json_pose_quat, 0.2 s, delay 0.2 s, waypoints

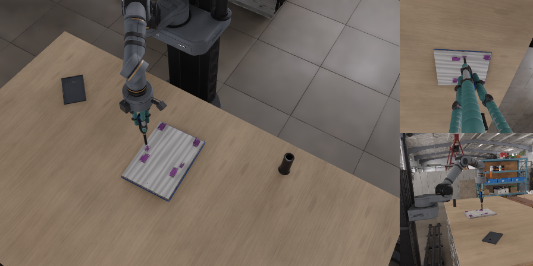R 581 208 198, 1 0 -100, -65 -76 -1, 30. Base. Camera 1206 814 1475, -46 -27 -84, -52 85 2
{"arm": {"position": [0.581, 0.208, 0.198], "rotation": [0.000, -0.939, 0.344, -0.008], "gripper": 0.030}, "base": [0.000, 0.000, 0.000]}

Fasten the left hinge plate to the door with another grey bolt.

{"arm": {"position": [0.573, 0.179, 0.201], "rotation": [0.002, -0.939, 0.345, -0.007], "gripper": 0.010}, "base": [0.000, 0.001, 0.000]}
